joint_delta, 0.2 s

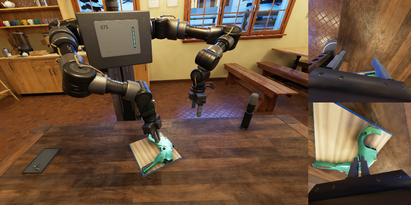R joints 70 -6 -112 83 -56 -27 131, 436 81 55, 19 19 -96, -70 71 0, 8. L joints 78 53 -103 121 -74 -18 51, 389 335 142, 0 0 -100, 97 -26 0, 80. Torso joints 831. Base. Camera 938 -85 572, -83 26 -49, 33 94 -5

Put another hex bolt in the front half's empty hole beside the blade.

R496510492516527473487492 L500500500498500501499500 B500500500
